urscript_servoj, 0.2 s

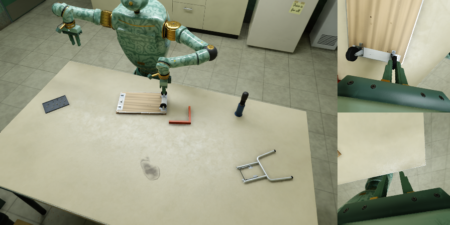R joints 142 73 -95 124 -117 138 1, 399 -330 1013, 0 0 -100, 0 -100 0, 32. L joints 102 66 -90 125 120 -106 19, 449 286 824, 1 0 -100, -96 -29 -1, 9. Torso joints 179. Base. Camera 1450 644 1854, -62 -20 -76, -31 95 1
servoj([2.4742, 1.2798, -1.6588, 2.1604, -2.0498, 2.4087, 0.0248]) # right
rq_move(182) # right
servoj([1.7863, 1.1589, -1.5715, 2.1781, 2.0914, -1.8525, 0.3328]) # left
rq_move(233) # left
set_torso([0.179])
set_base([0.000, 0.000, 0.0000])

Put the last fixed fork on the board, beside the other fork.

servoj([2.4753, 1.2804, -1.6586, 2.1610, -2.0499, 2.4098, 0.0243]) # right
servoj([1.7816, 1.1592, -1.5732, 2.1820, 2.0836, -1.8475, 0.3339]) # left
rq_move(187) # left
set_base([0.000, 0.000, -0.0002])
